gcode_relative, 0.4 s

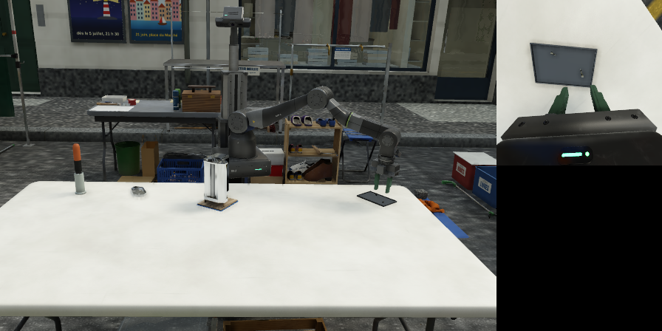R 621 488 831, -1 -3 -100, 84 53 -2, 42. Base. Camera 2240 -551 1518, -92 25 -31, 25 97 2

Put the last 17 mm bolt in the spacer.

G91 G1 X3.7 Y10.4 Z-16.1 A-2.4 B-2.3 C10.3 S52.2
